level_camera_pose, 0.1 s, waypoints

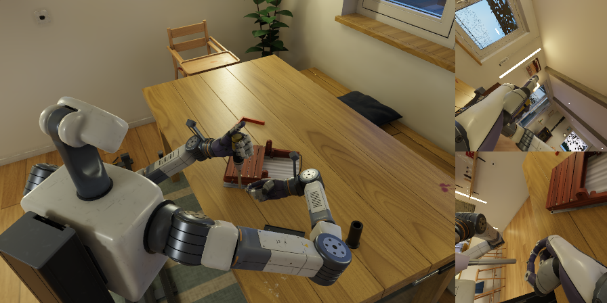R 3 848 811, -92 4 -39, -32 53 79, 0, tips 19 42 106, 21 54 107, 6 45 63, -10 43 56, -22 42 51. L -6 622 765, 28 -24 -93, -89 30 -35, 0, tips 68 -93 80, 22 -49 87, 5 -44 82, -11 -42 78, -29 -46 75. Base. Camera 1037, -4 63 78, 100 7 0
R501712453408504461468553579000t500500500i500500500m500500500r500500500l500500500 L498656441528476407411530465000t500500500i500500500m500500500r500500500l500500500 B500500500

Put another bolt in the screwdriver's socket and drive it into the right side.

R500712453410494457461554575000t503512492i501489493r500500501l500500501 L498656441529476407411530464000t496498500i500501497m500500496r500500497l500500499
